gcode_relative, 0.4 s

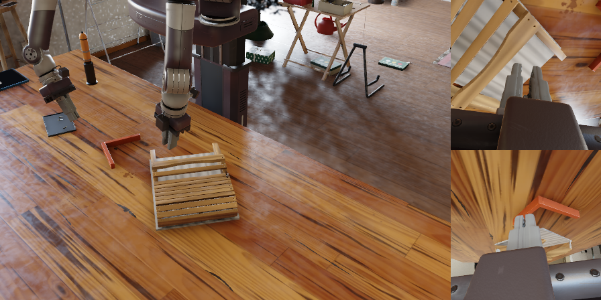R 474 -74 109, -7 53 -84, -95 -30 -10, 2. L 390 301 140, -3 -26 -96, -3 -96 26, 13. Base. Camera 1026 1089 825, -60 -55 -58, -67 74 0

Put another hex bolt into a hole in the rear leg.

T1 G91 G1 X6.9 Y48.0 Z12.6 A8.4 B7.0 C-14.0 S0.2
T2 G91 G1 X27.8 Y-85.1 Z9.4 A-7.4 B-10.6 C-25.3 S13.0
